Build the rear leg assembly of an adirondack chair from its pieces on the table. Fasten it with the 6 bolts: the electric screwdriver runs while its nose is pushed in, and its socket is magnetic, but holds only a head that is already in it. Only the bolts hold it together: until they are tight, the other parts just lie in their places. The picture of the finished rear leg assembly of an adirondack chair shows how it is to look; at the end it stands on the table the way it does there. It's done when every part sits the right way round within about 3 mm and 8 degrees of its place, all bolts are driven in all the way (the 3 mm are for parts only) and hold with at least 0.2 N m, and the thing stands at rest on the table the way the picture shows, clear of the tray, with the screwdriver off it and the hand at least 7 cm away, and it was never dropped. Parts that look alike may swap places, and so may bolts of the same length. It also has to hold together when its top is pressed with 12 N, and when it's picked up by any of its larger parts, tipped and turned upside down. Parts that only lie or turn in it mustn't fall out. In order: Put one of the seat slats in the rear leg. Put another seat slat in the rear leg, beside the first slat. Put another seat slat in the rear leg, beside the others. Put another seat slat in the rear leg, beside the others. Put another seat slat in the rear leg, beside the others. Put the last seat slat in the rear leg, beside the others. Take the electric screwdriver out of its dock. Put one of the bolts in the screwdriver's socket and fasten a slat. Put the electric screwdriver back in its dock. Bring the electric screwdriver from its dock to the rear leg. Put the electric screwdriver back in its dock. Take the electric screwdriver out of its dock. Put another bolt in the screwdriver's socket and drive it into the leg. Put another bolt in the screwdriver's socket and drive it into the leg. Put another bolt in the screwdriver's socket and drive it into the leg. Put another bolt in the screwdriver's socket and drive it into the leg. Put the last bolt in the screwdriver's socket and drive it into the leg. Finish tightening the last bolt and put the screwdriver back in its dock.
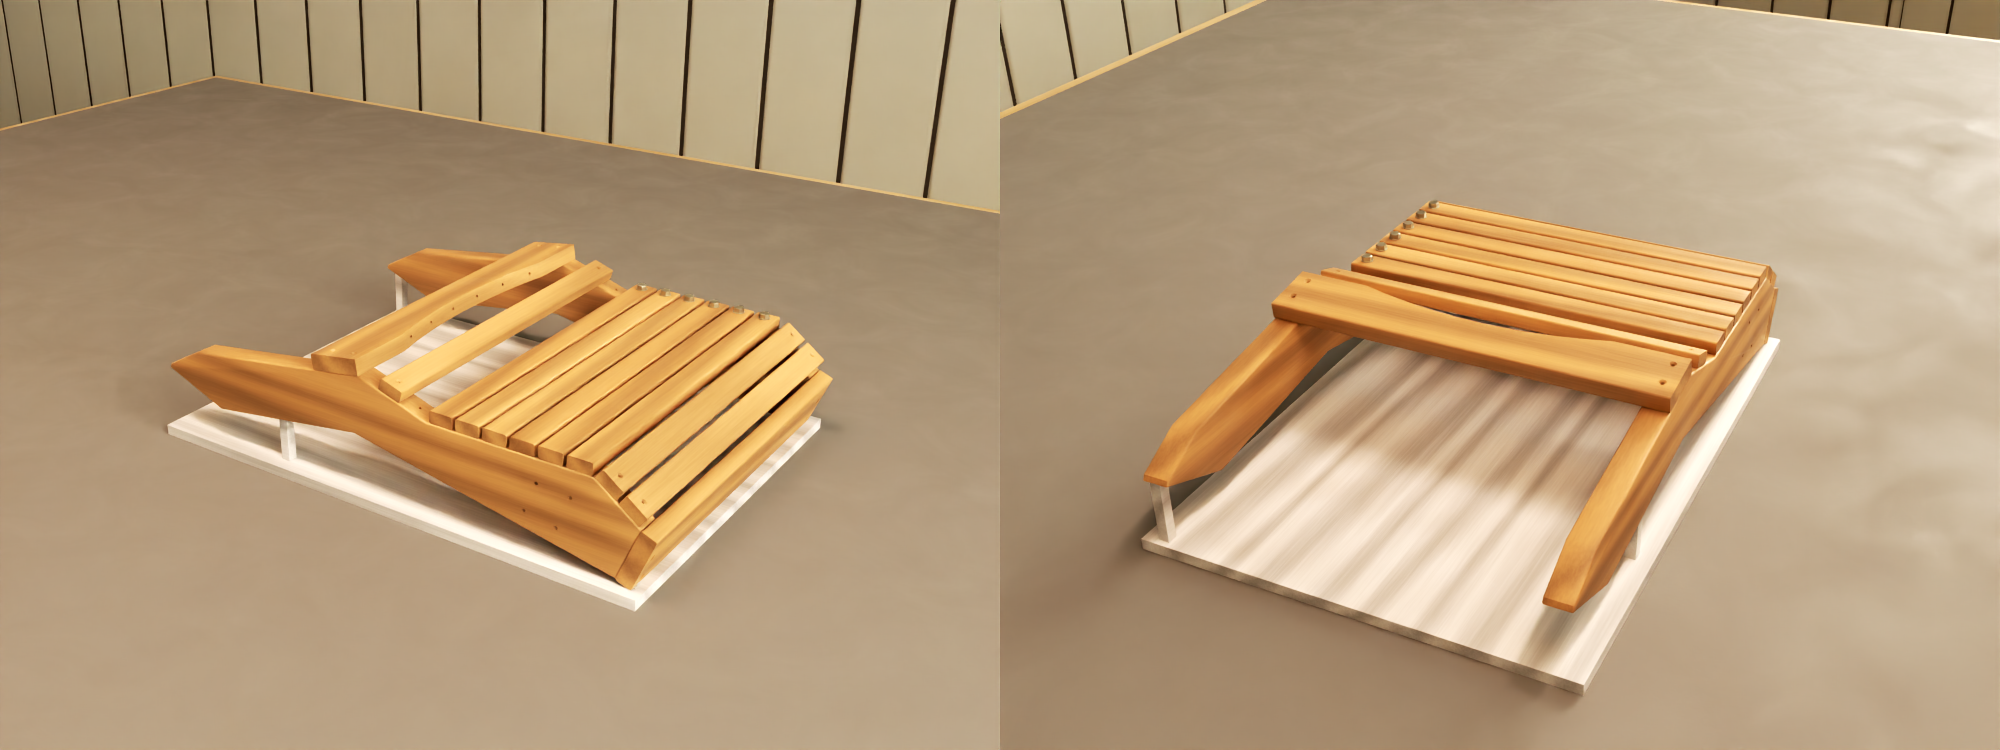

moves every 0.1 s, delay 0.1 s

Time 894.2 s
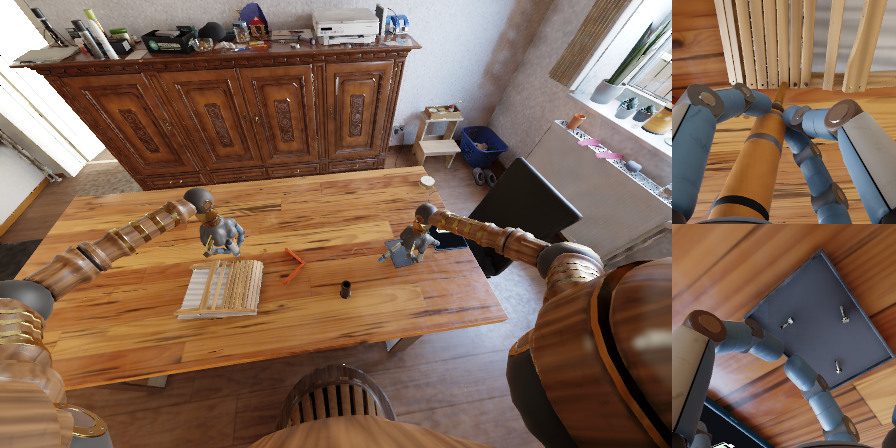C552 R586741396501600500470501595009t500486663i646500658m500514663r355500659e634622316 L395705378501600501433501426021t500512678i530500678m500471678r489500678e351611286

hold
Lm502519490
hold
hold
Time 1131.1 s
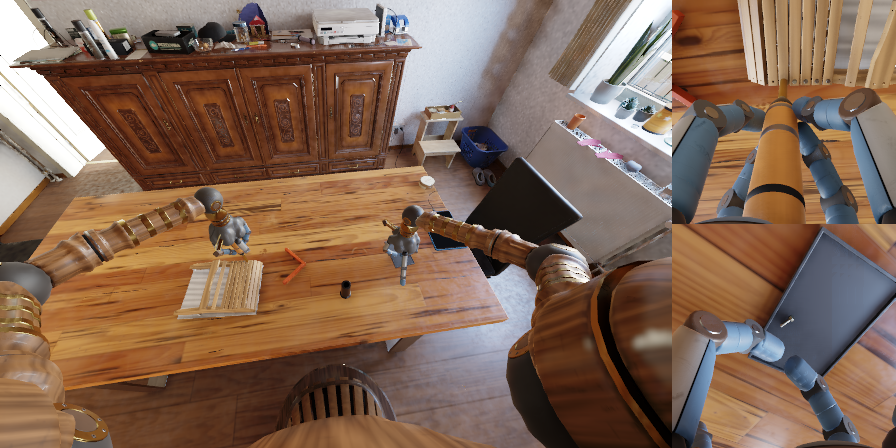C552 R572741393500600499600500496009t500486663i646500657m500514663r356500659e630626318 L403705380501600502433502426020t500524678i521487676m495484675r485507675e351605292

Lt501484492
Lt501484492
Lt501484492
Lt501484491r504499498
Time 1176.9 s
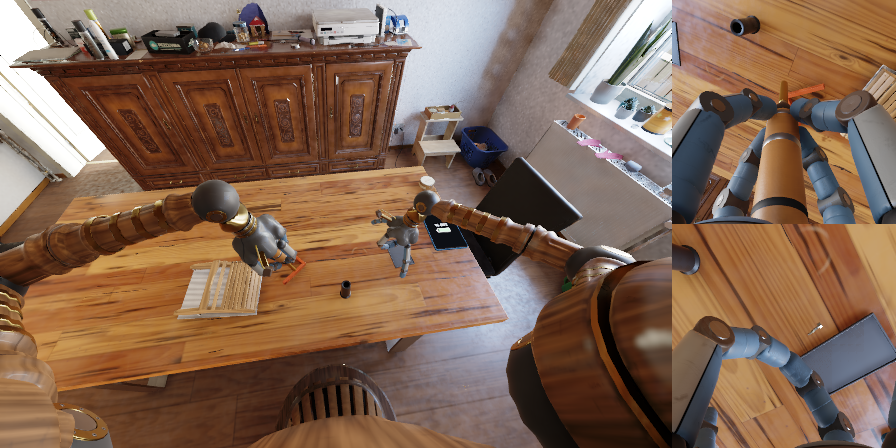C552 R551709383465594500585532542000t500493661i629500670m500507662r372500670e643616310 L460652339523596513473519406023t500522679i523500679m500479678r480501678e348597292

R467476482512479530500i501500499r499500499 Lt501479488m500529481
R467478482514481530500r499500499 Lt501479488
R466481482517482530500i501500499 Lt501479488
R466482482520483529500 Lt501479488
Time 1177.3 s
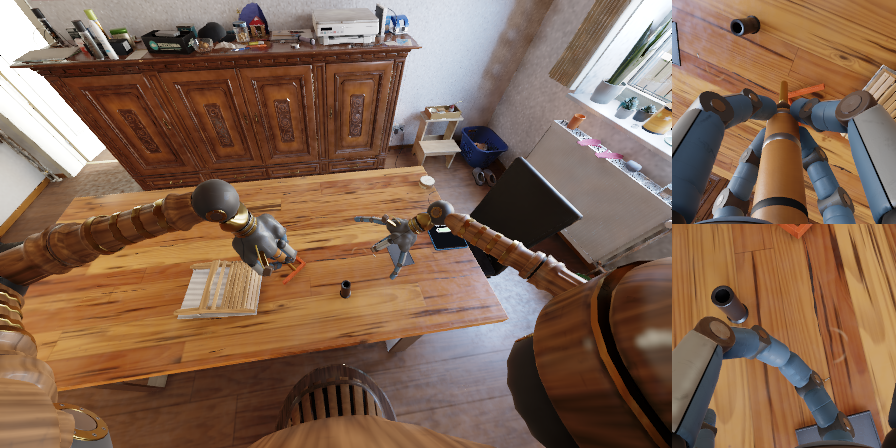C552 R536698376429570499548549573000t500493662i630500669m500506662r370500669e644628293 L460652339523596513473519406023t500522679i523500679m500479678r480501678e348597292

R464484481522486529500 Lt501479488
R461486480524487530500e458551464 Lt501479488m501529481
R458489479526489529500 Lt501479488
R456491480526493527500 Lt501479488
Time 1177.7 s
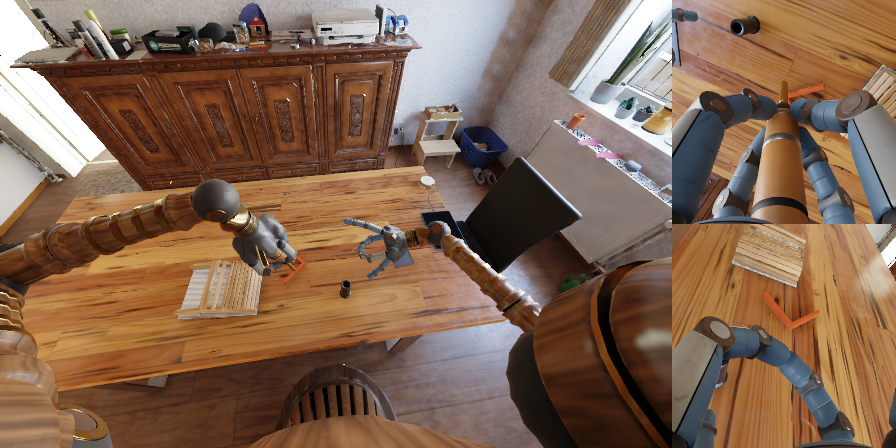C552 R517690366404529499507527596000t500493662i631500669m500506662r369500669e626655272 L460652339523596513472519406023t500522679i523500679m500479678r480501678e348597292

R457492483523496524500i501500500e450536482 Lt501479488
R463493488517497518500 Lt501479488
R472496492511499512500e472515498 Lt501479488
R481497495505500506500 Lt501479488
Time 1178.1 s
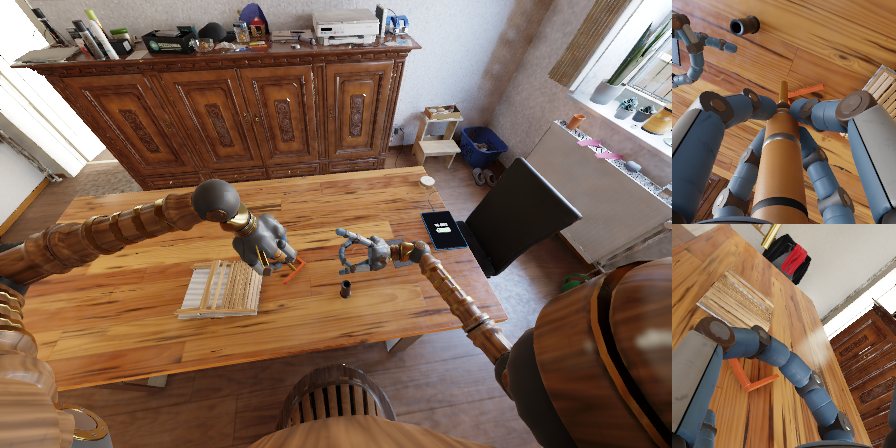C552 R502686361400503498499502600000t500493662i632500668m500506662r369500669e611666267 L460652339523596513473519406023t500522679i523500679m500479678r480501678e349597292

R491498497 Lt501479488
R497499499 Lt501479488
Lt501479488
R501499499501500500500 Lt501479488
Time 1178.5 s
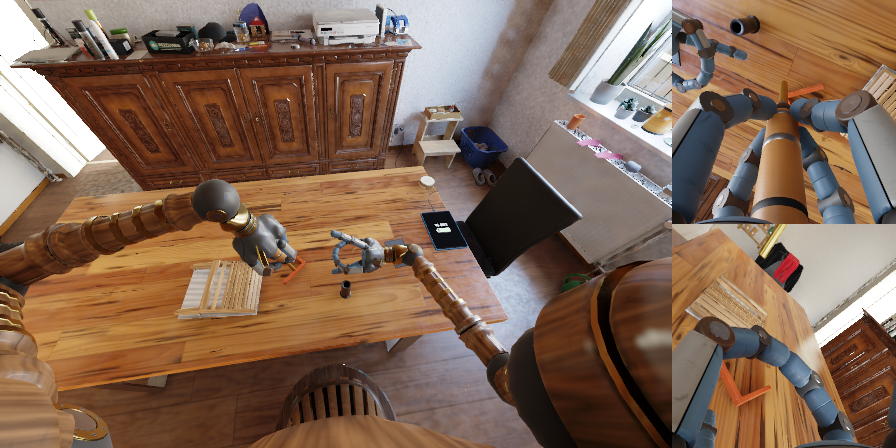C552 R498686361400500499499500600000t500493662i632500669m500506662r369500669e607668266 L460652339523596513473519406023t500522679i523500679m500479678r480501678e348597292

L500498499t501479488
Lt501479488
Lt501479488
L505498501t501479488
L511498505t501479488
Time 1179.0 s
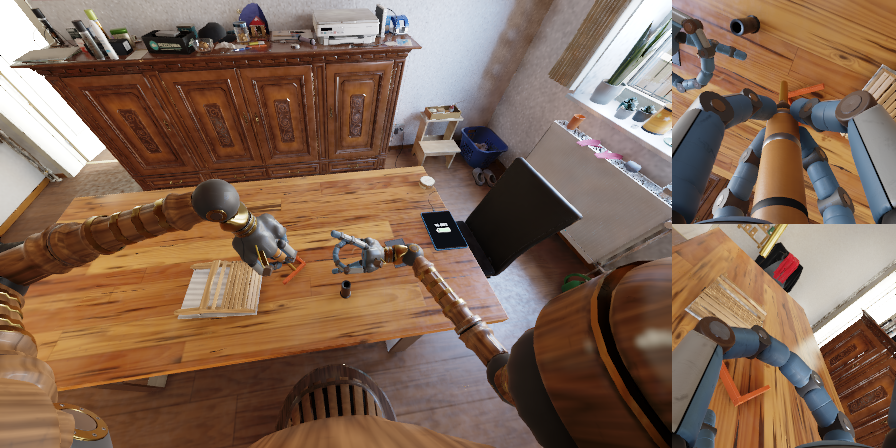C552 R498686361400500499499499600000t500493662i632500669m500506662r369500669e607668266 L460652339523596513473519406023t500522679i523500679m500479678r480501678e348597292

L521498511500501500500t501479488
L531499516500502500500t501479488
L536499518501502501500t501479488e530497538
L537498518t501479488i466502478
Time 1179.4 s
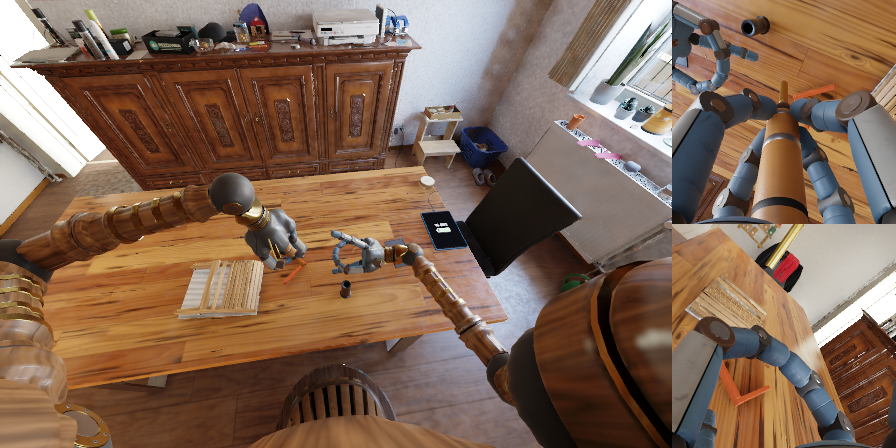C552 R498686361400500499499499600000t500493662i632500669m500506662r369500669e607668266 L469652345524596512471519406023t500522679i523500679m500479678r480501678e356598302

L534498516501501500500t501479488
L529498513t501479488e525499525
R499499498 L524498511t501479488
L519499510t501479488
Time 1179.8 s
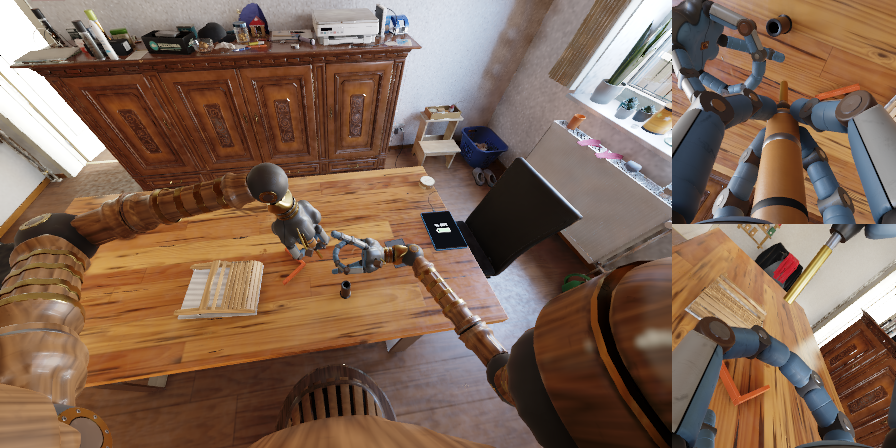C552 R498686360400500499499499600000t500493662i632500669m500506662r369500669e606668266 L483652352523597512469519407023t500522679i523500679m500479678r480501678e368597316

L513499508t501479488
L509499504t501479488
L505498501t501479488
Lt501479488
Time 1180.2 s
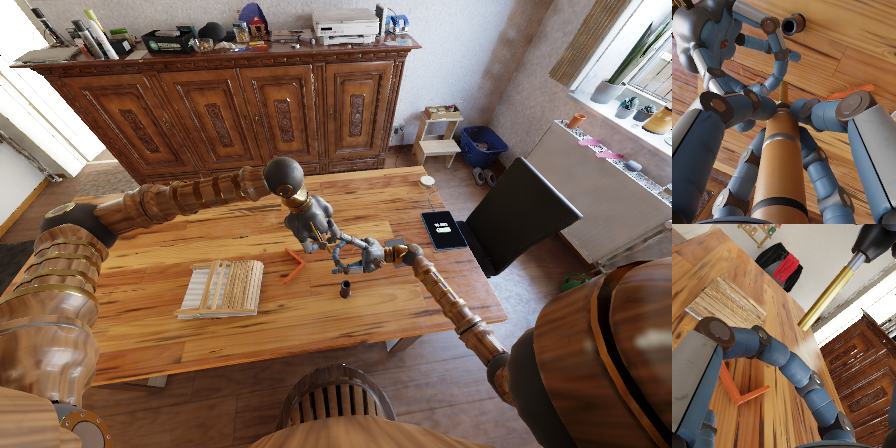C552 R498686360400500499499499600000t500493662i632500669m500506662r369500669e606668266 L490652356523597512469519407023t500522679i523500679m500479678r480501678e374597321

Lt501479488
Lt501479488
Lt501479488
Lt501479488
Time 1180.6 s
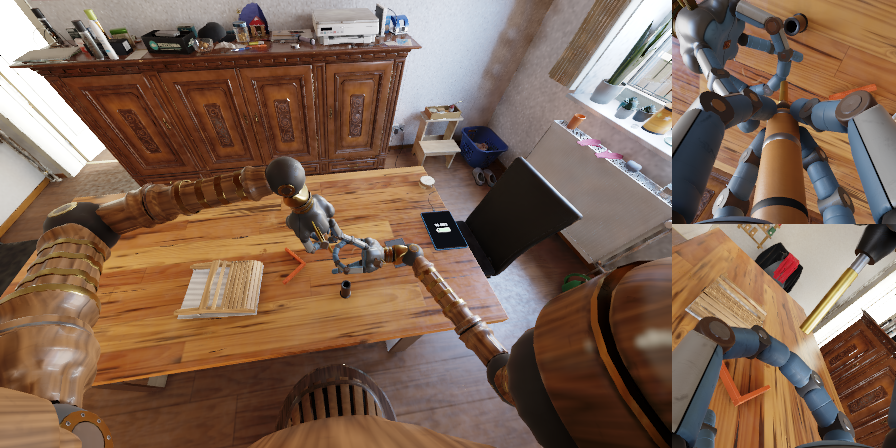C552 R498685360400500499499499600000t500493662i632500669m500506662r369500669e607668266 L491652356523597512469519407023t500522679i523500679m500479678r480501678e375597322

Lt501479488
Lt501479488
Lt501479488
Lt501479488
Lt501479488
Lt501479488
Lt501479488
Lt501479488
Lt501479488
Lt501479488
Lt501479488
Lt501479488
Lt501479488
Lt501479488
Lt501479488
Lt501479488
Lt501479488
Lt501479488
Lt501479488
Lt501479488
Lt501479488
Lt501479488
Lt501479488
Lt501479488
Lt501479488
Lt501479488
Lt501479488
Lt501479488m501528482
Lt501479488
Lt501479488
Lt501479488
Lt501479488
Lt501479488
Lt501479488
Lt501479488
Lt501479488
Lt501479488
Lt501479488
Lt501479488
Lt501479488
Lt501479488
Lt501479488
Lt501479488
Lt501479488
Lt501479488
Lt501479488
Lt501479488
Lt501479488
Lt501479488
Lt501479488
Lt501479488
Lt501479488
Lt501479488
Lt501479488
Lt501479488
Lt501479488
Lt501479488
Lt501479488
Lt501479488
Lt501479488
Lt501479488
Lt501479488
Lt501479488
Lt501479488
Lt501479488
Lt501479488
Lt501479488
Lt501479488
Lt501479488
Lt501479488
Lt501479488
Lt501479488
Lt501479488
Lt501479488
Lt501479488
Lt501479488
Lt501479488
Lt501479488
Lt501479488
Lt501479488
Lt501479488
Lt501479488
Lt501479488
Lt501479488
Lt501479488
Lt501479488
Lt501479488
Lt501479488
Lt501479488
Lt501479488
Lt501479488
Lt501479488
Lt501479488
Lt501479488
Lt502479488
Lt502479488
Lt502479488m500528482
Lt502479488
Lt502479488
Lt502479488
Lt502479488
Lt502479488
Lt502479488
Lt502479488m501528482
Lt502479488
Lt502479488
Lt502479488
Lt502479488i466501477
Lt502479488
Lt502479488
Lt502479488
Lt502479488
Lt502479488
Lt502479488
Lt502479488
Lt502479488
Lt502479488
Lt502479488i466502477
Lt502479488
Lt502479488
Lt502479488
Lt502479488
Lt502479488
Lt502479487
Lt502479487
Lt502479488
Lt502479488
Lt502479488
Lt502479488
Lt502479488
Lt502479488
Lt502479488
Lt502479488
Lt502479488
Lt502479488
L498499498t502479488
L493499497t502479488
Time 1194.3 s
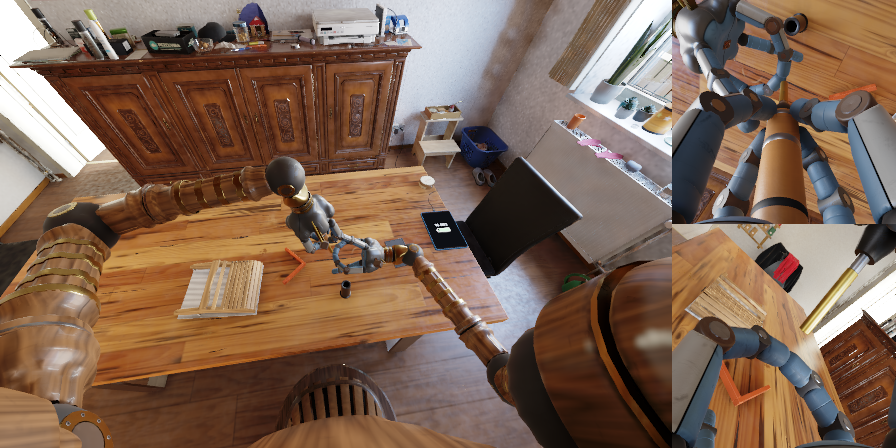C552 R498686360400500499499499600000t500493662i632500669m500506662r369500669e607668266 L491652356523597513469519407023t500522679i523500679m500479678r480501678e375597322

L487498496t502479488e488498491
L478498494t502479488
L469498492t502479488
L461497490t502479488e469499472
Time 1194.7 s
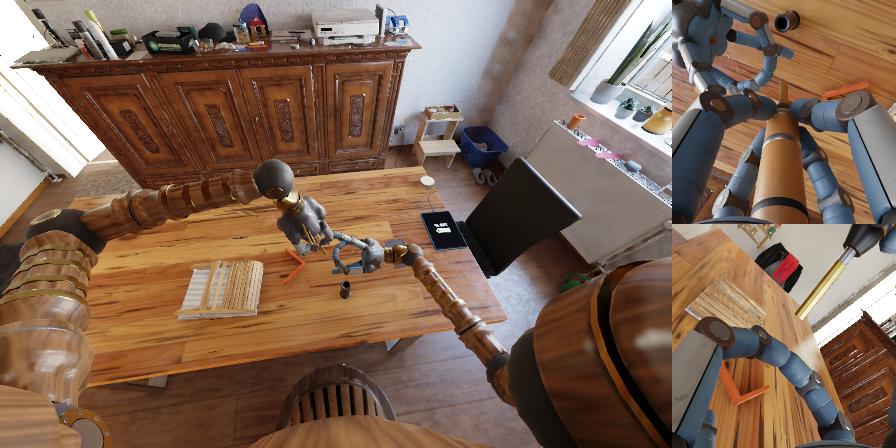C552 R498686360400500499499499600000t500493662i632500669m500506662r369500669e606668266 L483653355523596513469520407023t500522679i523500679m500479678r480501678e370597317

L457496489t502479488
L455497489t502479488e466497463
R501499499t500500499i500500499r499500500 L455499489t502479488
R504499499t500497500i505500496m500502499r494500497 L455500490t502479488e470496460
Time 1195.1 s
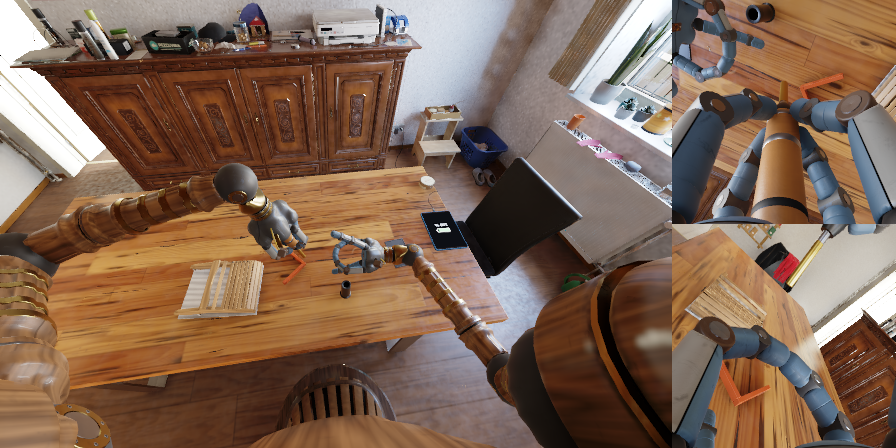C552 R498686360400500499499499600000t500493662i632500669m500506662r369500669e607668266 L465652351524596513470520407023t500522679i523500679m500479678r480501678e355597303

R508499499t500492501i511500492m500508501r489500492 L455500490t502479488
R514499500501500499500t500490501i512500491m500512501r488500490 L456498490t502479488
R519499501502500496500t500497501i509500493m500505501r495500496 L457498489t502479488e478495459
R522498502505499490500t500500501r493500494 L457498489t502479488
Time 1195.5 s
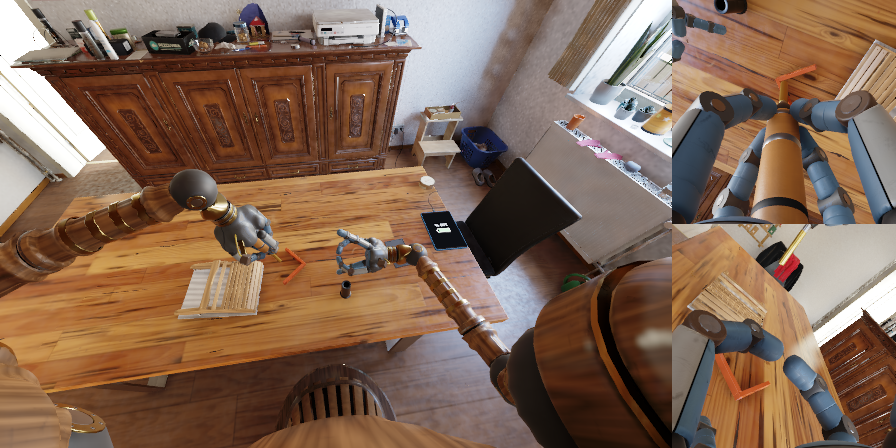C552 R503686361400501499499498600011t500484663i642500661m500515662r360500663e608667265 L445652346524596513470520407023t500522679i523500679m500479678r480501678e343596283

R524497503509498485500t500502500m500499500r495500496 L457497489t502479488
R525497504513498478500r496500496 L457498489499499500500t502479488e485494458
R525496506516496473500 L456499490t502479488
R524495507517494470500 L456499490t502479488
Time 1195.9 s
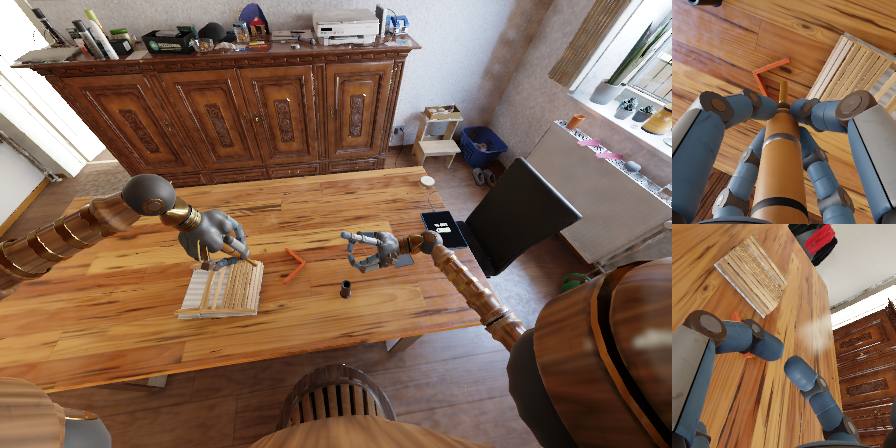C552 R514686364406534498491480598009t500486663i646500658m500514663r355500658e626655271 L423652342524596513470520407023t500522679i523500679m500479678r480501678e334593258

R523495508516492469500 L457499491t502479488
R523495509515489468500 L458499490t502479488e494493465
R522496508514487468500 L460499489t502479488
R522497507513486468500 L465500489t502479488
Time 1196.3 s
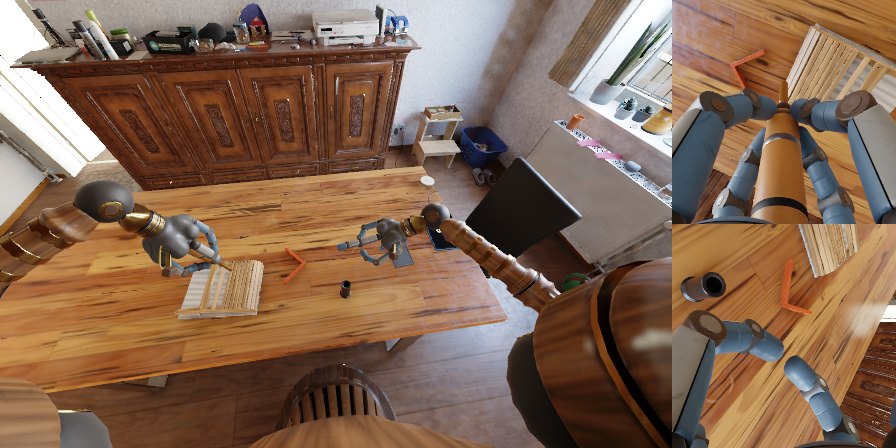C552 R524686368429570498467469589009t500486663i646500658m500514663r354500657e639640285 L406652338524596513470520407023t500522679i523500679m500479678r480501678e332592245

R522497507511485468500e509445560 L472500491t502479488
R522497507509484468500 L481499494t502479488
R521500507507483469500 L489498497t502479488
R518506506504485473500 L495498498t502479488
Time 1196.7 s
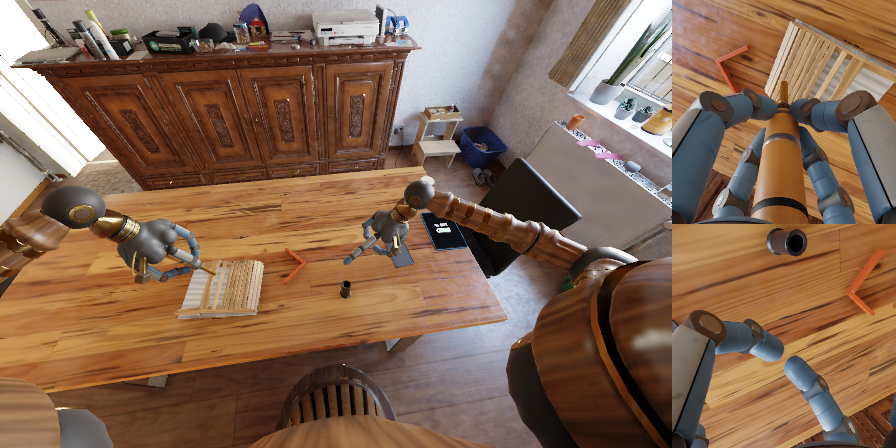C552 R535686371470595500434479572009t500486663i646500658m500514663r354500657e644616310 L395652335524596512470520407023t500522679i523500679m500479678r480501678e331592234

R515511504502488478500 Lt502479488
R511515502501491484500e482484530 Lt502479488
R508516500500495490500 Lt502479488
R504514498499498495500 L502498499t502479488
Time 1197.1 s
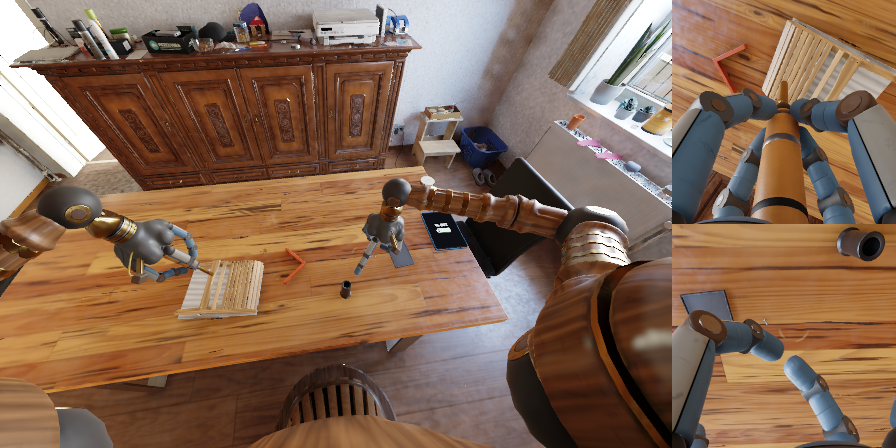C552 R542691374498600501420498560009t500486663i646500658m500514663r354500657e637603327 L394652334524596512470519406023t500522679i523500679m500479678r480501678e331591232

R502510498 Lt502479488
R501505498500500500500 Lt502479488
Lt502479488
Lt502479488
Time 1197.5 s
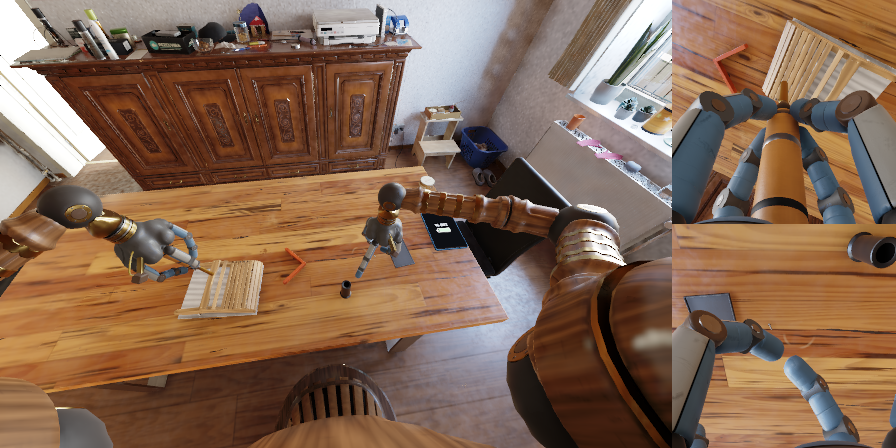C552 R542694374501600501419500559009t500486663i646500658m500514663r354500657e634604329 L394652335524596512470519406023t500522679i523500679m500479678r480501678e331591233

Lt502479488
R501500499 Lt502479488
Lt502479488
Lt502479488
Lt502479488
Lt502479488
Lt502479488
Lt502479488
Lt502479488
Lt502479488m500528482
Lt502479488
Lt502479488
Lt502479488
Lt502479488
Lt502479488
Lt502479488
Lt502479488
Lt502479488
Lt502479488
Lt502479488
Lt502479488i466501477
Lt502479488
Lt502479488
Lt502479488
Lt502479488
Lt502479488
Lt502479488
Lt502479488
Lt502479488
Lt502479488m501528482
Lt502479488
Lt502479488
Lt502479488
Lt502479488
Lt502479488
Lt502479488
Lt502479488
Lt502479488
Lt502479488
Lt502479488
Lt502479488
Lt502479488
Lt502479488
Lt502479488
Lt502479488
R501502500500499500500 Lt502479488
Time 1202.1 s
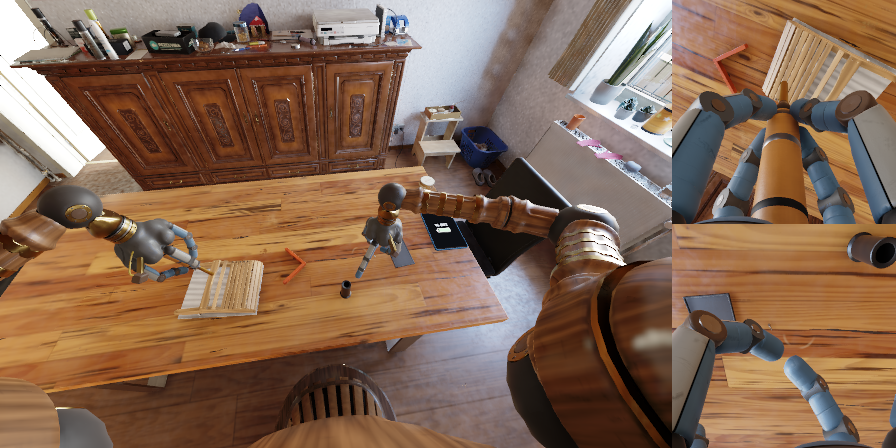C552 R542694374501600501419500559009t500486663i646500658m500514663r354500657e634604329 L394652335524596512470519406023t500521679i523500679m500479678r480501678e331591233

R501505502500497500500 Lt502479488
R502510505500493500500 Lt502479488
R502515507500490500500 Lt502479488
R501520509500487500500 Lt502479488
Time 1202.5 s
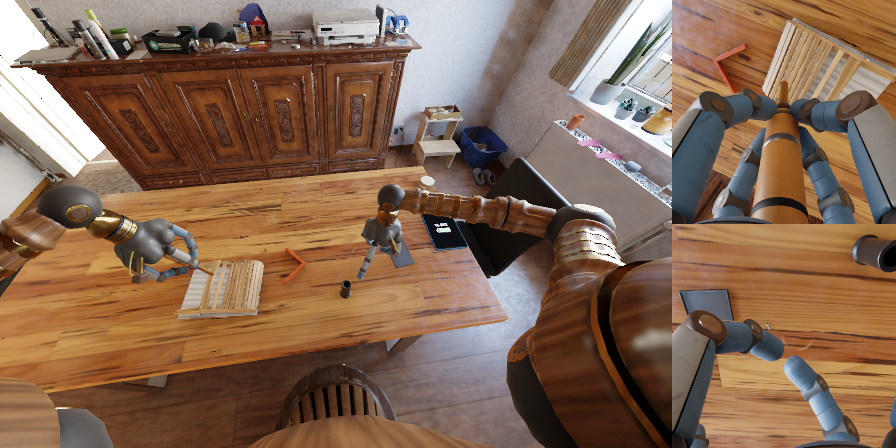C552 R543698375501600500415501552009t500486663i646500658m500514663r354500657e634605330 L394652335524596512470519406023t500521679i523500679m500479678r480501678e331591233

R501524511501485500500e491502508 Lt502479488
R502526513501484501500 Lt502479488e499497503
R503526514501483501500 Lt502479488
R502526514501483500500 Lt502479488
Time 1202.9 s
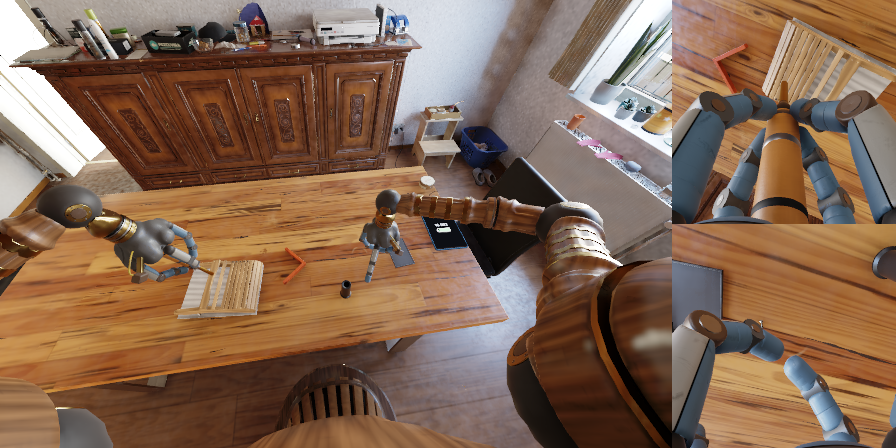C552 R543709381501600500405501531009t500486663i646500658m500514663r354500657e630606332 L394652335524596512470519406023t500521679i523500679m500479678r480501678e331590233

R502526513501483500500 Lt502479488
R501525513500483500500 Lt502479488
R501525514500483500500 Lt502479488
R501526513501483501500e485505509 Lt502479488
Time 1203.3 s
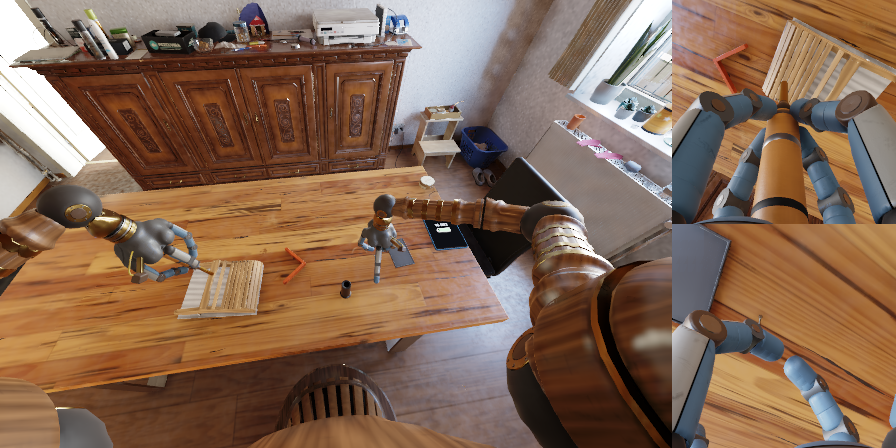C552 R543722388501600500400501501009t500486663i646500658m500514663r354500657e623609337 L394652335524596512470519406023t500521679i523500679m500479678r480501678e331590233

R502527513501484501500 Lt502479488
R502526513501484500500 Lt502479488r530501480
R502526512501483500500 Lt502479488
R502523511501485500500 Lt502479488
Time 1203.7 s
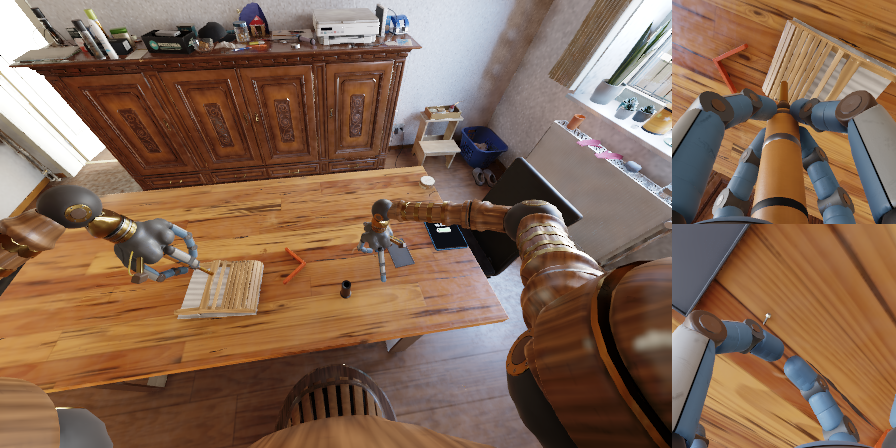C552 R543733394501600500402501478009t500486663i646500658m500514663r354500657e618611339 L394652335524596512470519406023t500521679i523500679m500479678r480501678e331590233

R502519509501488500500 Lt502479488
R501513507501491500500 Lt502479488
R501508505501494500500 Lt502479488
R501504502501497501500 Lt502479488
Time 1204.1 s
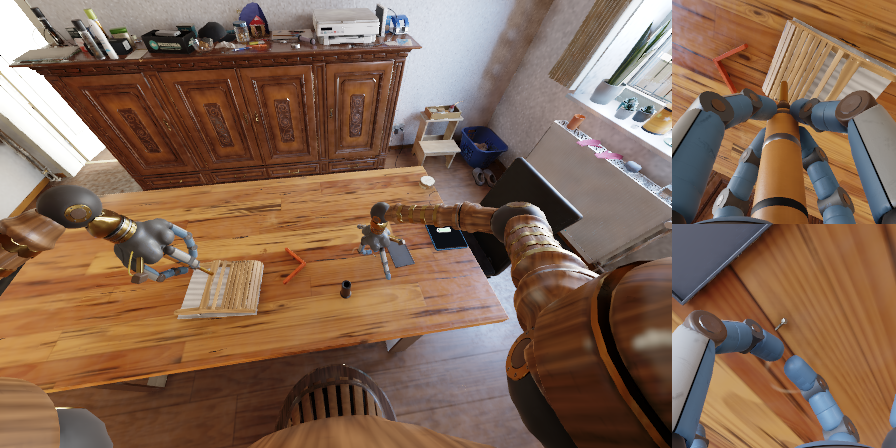C552 R544741398501600500408501461009t500486663i646500658m500514663r354500657e612615341 L394652334524596512470519406023t500521678i523500679m500479678r480501678e331590233

R501501500 Lt502479488
Lt502479488
Lt502479488
Lt502479488
Lt502479488
Lt502479488
Lt502479488
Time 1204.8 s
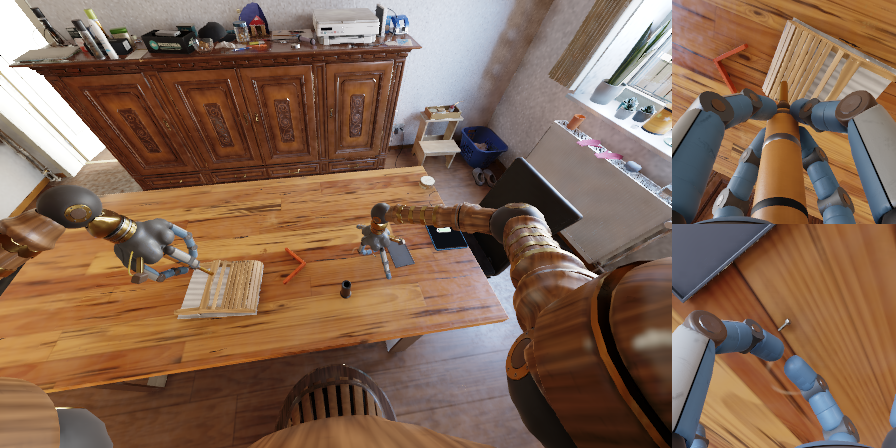C552 R544742398500600501408500460009t500486663i646500658m500514663r354500657e612615341 L394652335524596512470519406023t500521678i523500679m500479678r480501678e331590233

Lt502479488
Lt502479488
Lt502479488
Lt502479488
Lt502479488
Lt502479488
Lt502479488
Lt502479488
Lt502479488
Lt502479488
Lt502479488
Lt502479488
Lt502479488
Lt502479488
Lt502479488i466501478
Lt502479488
Lt502479488
Lt502479488
Lt502479488
Lt502479488
Lt502479488
Lt502479488
Lt502479488
Lt502479488
Lt502479488
Lt502479488
Lt502479488
Lt502479488
Lt502479488m500528482
Lt502479488
Lt502479488
Lt502479488
Lt502479488
Lt502479488
Lt502479488
Lt502479488
Lt502479488
Lt502479488
Lt502479488
R502500499 Lt502479488
R504503499500498500500 Lt502479488
R506507498500497500500 Lt502479488
R507511498500496500500e495503501 Lt502479488
R507513499500496500500 Lt502479488
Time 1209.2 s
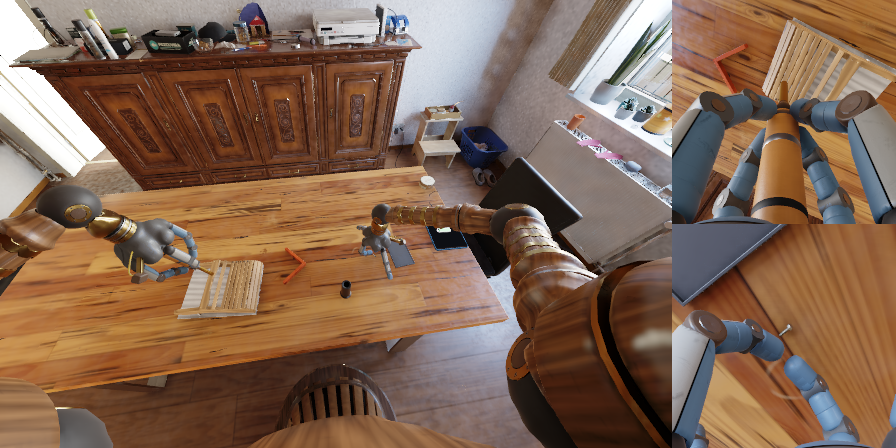C552 R545744398500600501410500457009t500486663i646500658m500514663r354500657e612616340 L394652335524596512470519406023t500521678i523500679m500479678r480501678e331590233

R504511499500497500500 Lt502479488
R503508498 Lt502480488
R502504499 Lt502480488
R501502499 Lt502479488
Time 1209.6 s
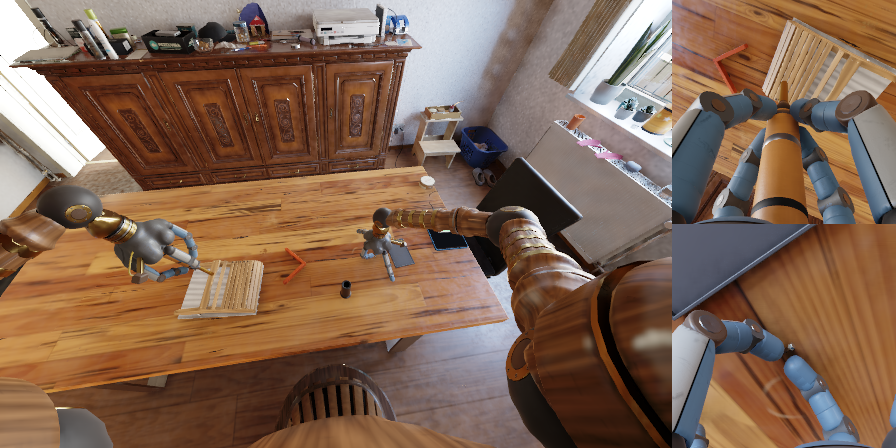C552 R547749398500600500411500454009t500486663i646500658m500514663r354500657e610618340 L394652335524596512470519406023t500521678i523500679m500479678r480501678e331590233

R500501499 Lt502479488
Lt502479488
Rt500503500m500497500 Lt502480488
Rt500505500m500496500 Lt502480488
Rm500496501 Lt502479488
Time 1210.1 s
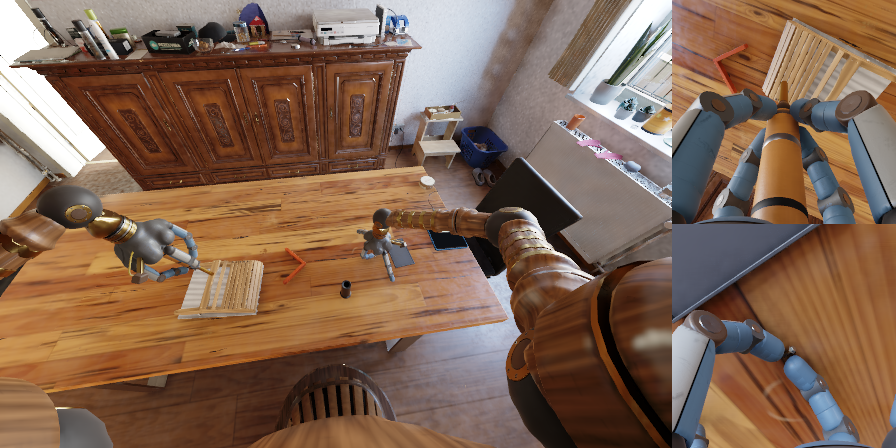C552 R547749398500600501411500454007t500487662i646500658m500514662r354500657e610618340 L394652335524596512470519406023t500521678i523500679m500479678r480501678e331590233

Rt500504501m500496501 Lt502479488m501528482
Rt500504501m500496501 Lt502479488
Rt500501499m500499499r501500501 Lt502480488
Rt500503497i498500502m500495496r504500504 Lt502480488
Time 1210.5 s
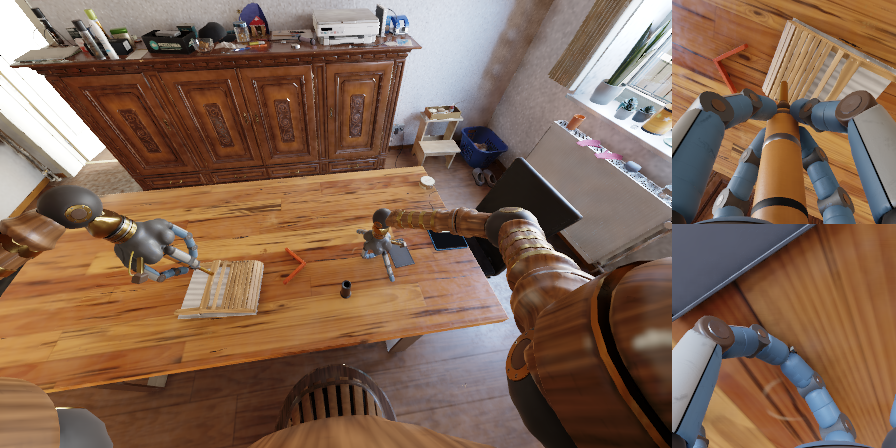C552 R546749398500600501411500454000t500493663i646500658m500509663r354500657e610618340 L394652335524596512470519406023t500521678i523500679m500479678r480501678e331590233

R502499500i495500504m500495496r507500506 Lt502480488
R501496500i493500506r508500506 Lt502479488
R500493500t500503498i493500506m500495497r508500506 Lt502479488
R498489501t500504497i492500506m500494496r508500506 Lt502480488
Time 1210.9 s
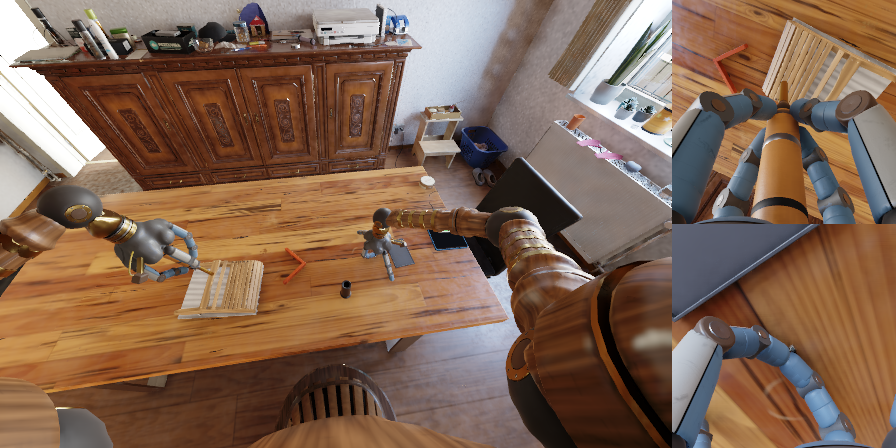C552 R547749398500600500411500454000t500493662i641500662m500508662r361500663e610618340 L394652335524596512470519406023t500521678i523500679m500479678r480501678e331590233

R496485501i493500506m500493495r508500505 Lt502480488
R495484501i494500504r508500505 Lt502480488
R496487502i494500504r508500505 Lt502480488
R497492501i497500502r508500505 Lt502480488
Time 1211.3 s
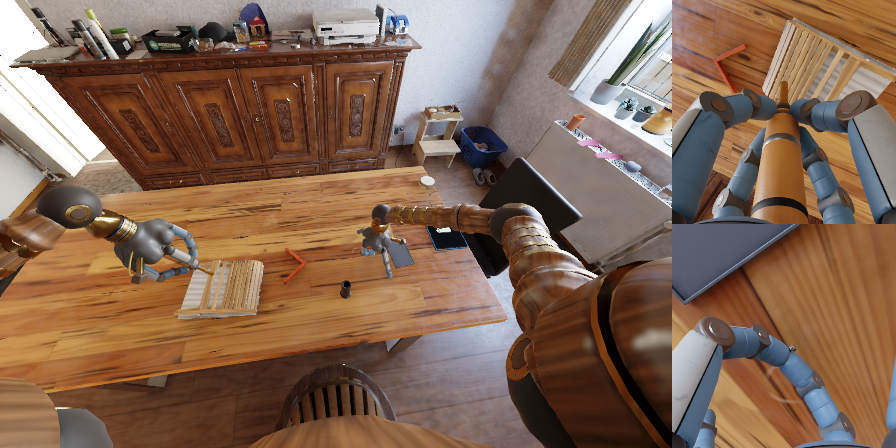C552 R545743399500600501411501454000t500493662i633500668m500508662r370500669e611615341 L394652335524596512470519406023t500522678i523500679m500479678r480501678e331590233

R499496500i501500499r509500505 Lt502480488
Rr508500504 Lt502480488
R501499499 Lt502480488
Rr504500502 Lt502480488
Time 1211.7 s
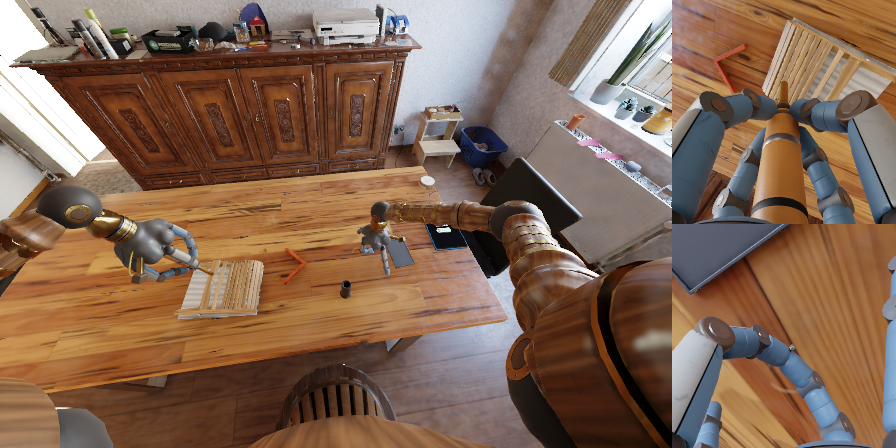C552 R544741399500600501411500454000t500493662i625500674m500508662r380500675e611614341 L394652335524596512470519406023t500522678i523500679m500479678r480501678e331590233

Lt502480488
Lt502480488
Lt502480488
Lt502480488
Lt502480488
Lt502480488
Lt502480488
Lt502480488
Lt502480488
Lt502480488
Lt502480488
Lt502480488
Lt502480488
Lt502480488
Lt502480488m500528482
Lt502480488
Lt502480488
Lt502480488
Lt502480488
Lt502480488
Lt502480488
Lt502480488
Lt502480488
Lt502480488
Lt502480488
Lt502480488
Lt502480488
Lt502480488
Lt502480488
Lt502480488
Lt502480488
Lt502480488
Lt502480488
Lt502480488
Lt502480488
Lt502480488
Lt502480488
Lt502480488m501528482
Lt502480488
Lt502480488
Lt502480488
Lt502480488
Lt502480488
Lt502480488
Lt502480488
Lt502480488
Lt502480488
Lt502480488r531502479
Lt502480488
Lt502480488
Lt502480488
Lt502480488
Lt502480488
Lt502480488
Lt502480488
Lt502480488
Lt502480488
Lt502480488
Lt502480488
Lt502480488
Lt502480488
Lt502480488
L504498499t502480488
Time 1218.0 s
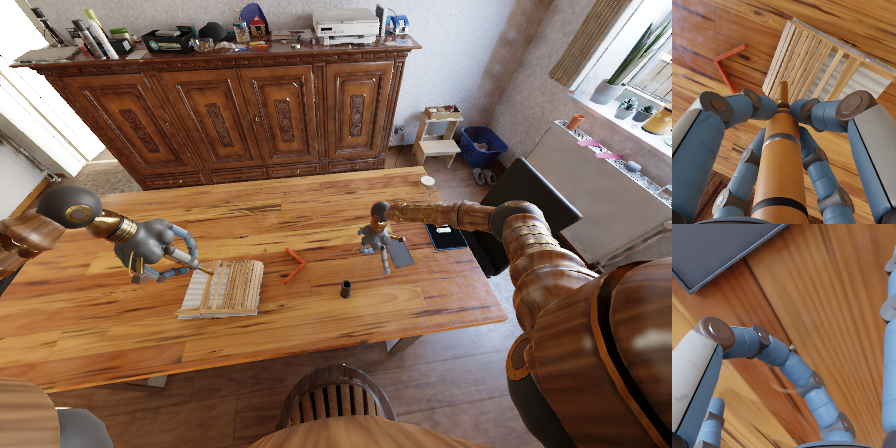C552 R544741399500600501411500454000t500493662i624500674m500508662r384500677e611614341 L394652335524596512470519406023t500522678i523500679m500479678r480501678e331590233

L509498499t502480488r531501479
L518498499t502480488
L529498500t502480488
L538499501t502480488
